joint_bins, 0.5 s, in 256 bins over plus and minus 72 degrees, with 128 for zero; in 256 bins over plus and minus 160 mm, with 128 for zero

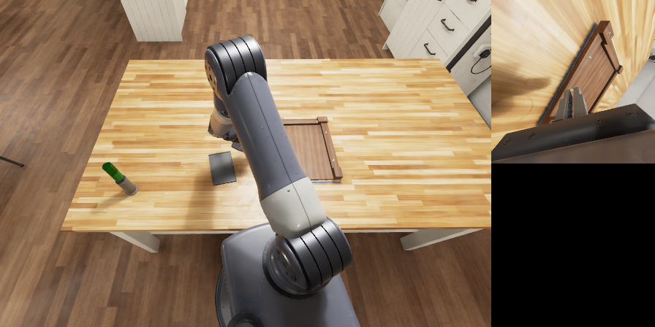R joints -15 64 86 -56 53 17, 523 -34 839, 8 -67 -74, 63 -54 55, 6. Torso joints 571. Base. Camera 8 139 1580, 50 -11 -86, -22 -98 0

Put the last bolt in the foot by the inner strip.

157 126 123 127 108 166 0 128 128 128 128
